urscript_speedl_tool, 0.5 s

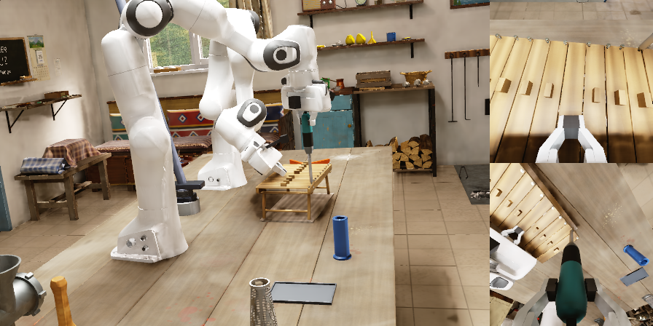R 166 263 1699, 0 100 0, 52 0 -86, 31. L 85 448 1837, 70 69 -19, -25 -1 -97, 0. Camera 579, -2 22 98, 100 9 0

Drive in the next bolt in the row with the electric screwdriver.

speedl(in_tool([0.001, 0.001, 0.019, 0.00, 0.00, 0.00]), a=5) # right
rq_move(255) # right
speedl(in_tool([0.000, 0.000, 0.000, 0.00, 0.00, 0.00]), a=5) # left
rq_move(253) # left
